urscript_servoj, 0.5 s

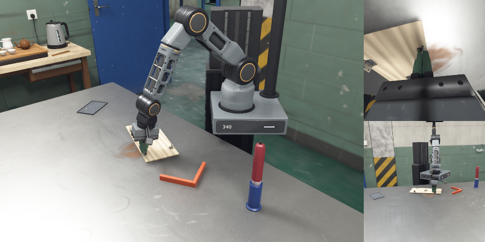R joints 59 40 113 -15 19 110, 272 -385 793, 0 -17 -99, 43 -89 15, 0. Torso joints 480. Base. Camera 1337 -184 1477, -88 -4 -47, -4 100 -2
servoj([1.0301, 0.6936, 1.9764, -0.2643, 0.3320, 1.9150])
rq_move(255)
set_torso([0.480])
set_base([0.000, 0.000, 0.0000])

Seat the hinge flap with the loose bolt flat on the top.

servoj([1.0364, 0.7029, 1.9584, -0.1607, 0.3654, 1.8122])
rq_move(254)
set_base([0.000, 0.000, -0.0003])
